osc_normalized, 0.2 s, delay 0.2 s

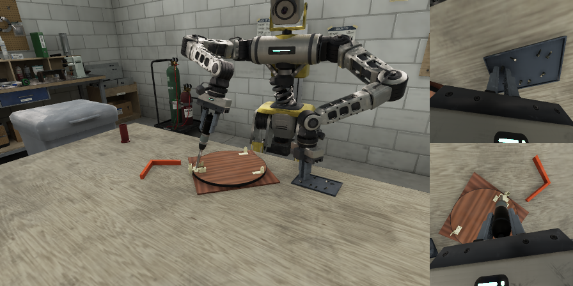R 534 -136 190, 20 -23 -95, -2 -97 23, 31. L 417 195 15, 0 2 -100, 59 81 1, 12. Base. Camera 1280 328 481, -80 -47 -37, -49 87 -4

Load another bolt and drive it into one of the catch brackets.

[0.006, -0.010, 0.000, 0.026, 0.026, 0.000, 0.62, 0.000, 0.000, 0.000, 0.000, 0.000, 0.000, 1.00, 0.000, 0.000, 0.000]
